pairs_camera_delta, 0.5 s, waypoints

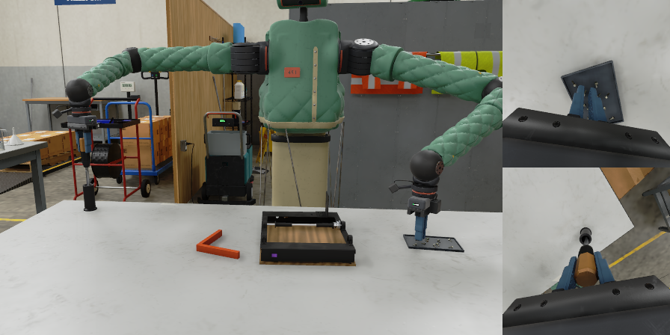R -606 -68 1480, 1 98 21, -84 -11 53, 31. L 494 198 1188, 0 98 21, 67 -16 73, 10. Camera 475, 0 -98 -21

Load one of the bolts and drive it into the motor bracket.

R: position x=+0 y=-24 z=-6 rotation rx=+0.1 ry=+0.0 rz=+0.0 grip=-10 | L: position x=+0 y=+0 z=+0 grip=+1
